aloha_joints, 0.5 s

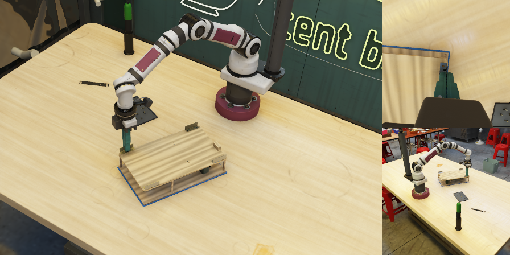R joints 18 53 67 -19 70 -10, 489 -161 86, 0 0 -100, -47 -88 0, 0. Camera 1498 624 1301, -66 -36 -66, -52 85 5
[0.319, 0.928, 1.176, -0.334, 1.217, -0.166, 0.00]

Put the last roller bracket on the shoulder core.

[0.319, 0.937, 1.178, -0.329, 1.204, -0.162, 0.00]
